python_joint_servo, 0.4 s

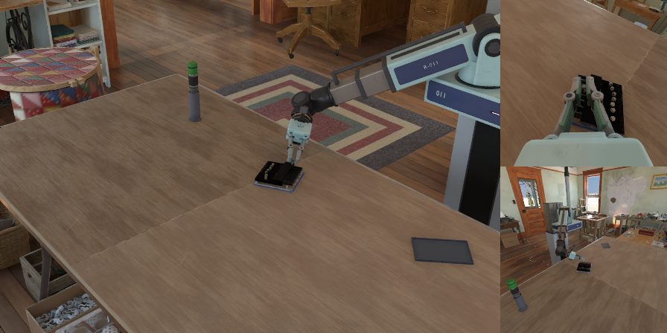R joints 50 65 72 72 72 -79 55, 571 -290 77, 74 56 -36, 65 -73 21, 8. Torso joints 685. Base. Camera 1782 924 1040, -56 -66 -50, -76 65 -1
arm.servo_j([0.871, 1.135, 0.072, 0.072, 1.255, -1.373, 0.952])
arm.gripper.move(0.008)
torso.move(0.685)
base.move(0.000, 0.000, 0.000)

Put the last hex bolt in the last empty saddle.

arm.servo_j([0.968, 1.084, 0.095, 0.095, 1.423, -1.358, 1.057])
arm.gripper.move(0.006)
